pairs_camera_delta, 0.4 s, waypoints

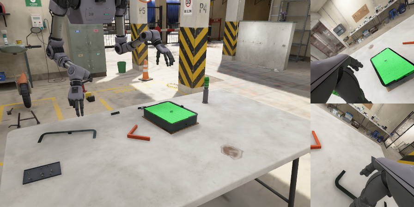R -420 38 1282, 1 91 42, 18 41 -89, 78, tips 15 1 126, 24 91 128, 5 97 125, -12 43 57, -28 39 53. L 56 -279 1591, 6 95 30, -65 -19 73, 96, tips 15 13 122, 26 -106 124, 5 -106 125, -16 -106 122, -40 -102 103. Base. Camera 641, -1 -93 -37

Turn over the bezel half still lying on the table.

R: position x=+1 y=+0 z=+0 grip=+1 thumb thumb_x=+0 thumb_y=+0 thumb_z=+0 index index_x=+1 index_y=+4 index_z=-2 middle middle_x=+0 middle_y=+0 middle_z=+1 ring ring_x=+0 ring_y=+0 ring_z=+0 little little_x=+0 little_y=-1 little_z=+1 | L: position x=+1 y=+0 z=+0 rotation rx=-0.1 ry=+0.0 rz=+0.0 thumb thumb_x=+0 thumb_y=+0 thumb_z=+0 index index_x=+0 index_y=+0 index_z=+0 middle middle_x=+0 middle_y=+0 middle_z=+0 ring ring_x=+0 ring_y=+0 ring_z=+0 little little_x=+0 little_y=+0 little_z=+1 | base forward=-43 left=-56 turn_left=-1.5
